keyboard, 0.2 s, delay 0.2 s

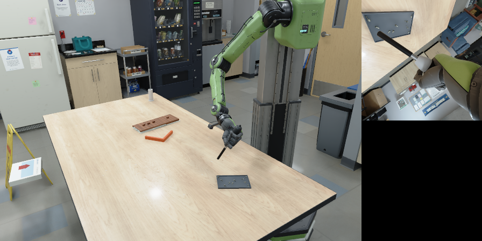R 185 567 1045, -33 2 -94, 82 49 -28, 0, tips 35 63 103, 20 37 69, 5 36 68, -9 33 62. Base. Camera 778, -2 40 92, 100 4 0

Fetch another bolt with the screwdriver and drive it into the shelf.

> d1 f6 s1 i2 e3 l3
